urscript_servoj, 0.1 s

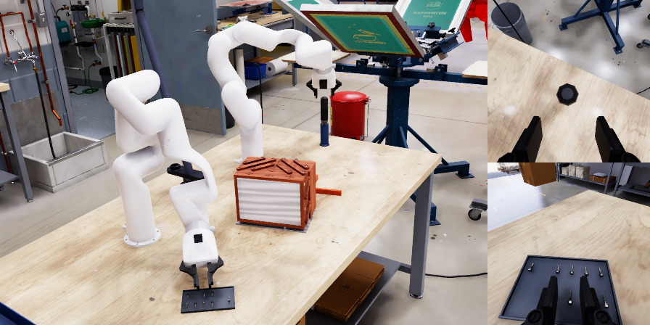R joints -2 10 3 158 -128 55 170, 445 -449 45, 62 -63 -47, -72 -70 0, 26. L joints -31 -29 -19 142 -43 61 -93, 219 688 270, -22 45 -87, 90 44 0, 62. Camera 1299 -1315 907, -57 73 -39, 80 59 -7
servoj([-0.0400, 0.1824, 0.0485, 2.7631, -2.2426, 0.9613, 2.9677]) # right
rq_move(179) # right
servoj([-0.5419, -0.5111, -0.3282, 2.4741, -0.7528, 1.0673, -1.6204]) # left
rq_move(76) # left

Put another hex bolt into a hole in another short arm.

servoj([-0.0395, 0.1915, 0.0491, 2.7608, -2.2452, 0.9661, 2.9736]) # right
rq_move(225) # right
